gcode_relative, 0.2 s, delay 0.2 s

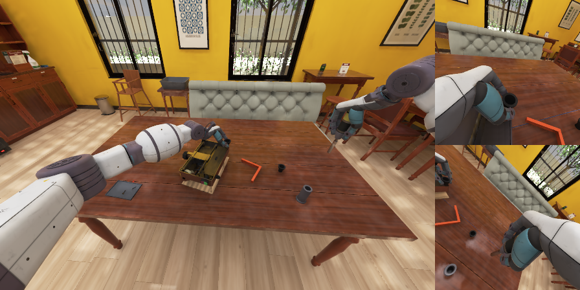R 707 -495 344, -6 -11 -99, 99 8 -7, 22, tips 22 31 153, 34 75 153, 8 73 154. L 918 -54 133, -6 -67 -74, -100 7 2, 13, tips 22 -33 153, 24 -78 155, 9 -56 78. Base. Head 0 38. Camera 216 0 663, 79 0 -62, 0 -100 0

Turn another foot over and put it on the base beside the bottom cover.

T1 G91 G1 X0.0 Y0.0 Z0.0 A0.0 B0.0 C0.0 S7.5
T2 G91 G1 X0.0 Y0.0 Z0.0 A0.0 B0.0 C0.0 S14.3
T2 M100 (thumb) -1.0 11.1 2.1
T2 M100 (index) -1.4 -11.5 2.6
